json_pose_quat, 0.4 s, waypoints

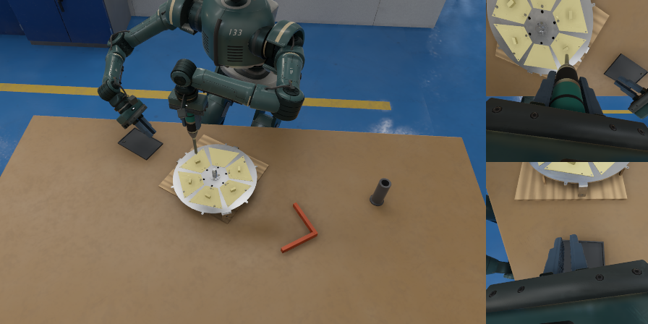R 444 -104 67, -6 73 -68, 97 21 14, 12. L 434 103 232, 0 0 -100, 29 -96 0, 36. Base. Camera 1065 728 1173, -50 -34 -80, -56 83 0
{"right": {"position": [0.444, -0.104, 0.067], "rotation": [0.268, -0.551, -0.731, -0.301], "gripper": 0.012}, "left": {"position": [0.434, 0.103, 0.232], "rotation": [0.000, 0.989, 0.145, -0.001], "gripper": 0.036}, "base": [0.000, 0.000, 0.000]}

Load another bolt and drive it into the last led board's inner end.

{"right": {"position": [0.476, -0.161, 0.056], "rotation": [0.123, -0.529, -0.824, -0.161]}, "left": {"position": [0.447, 0.145, 0.210], "rotation": [-0.003, 0.977, 0.213, 0.003], "gripper": 0.022}}
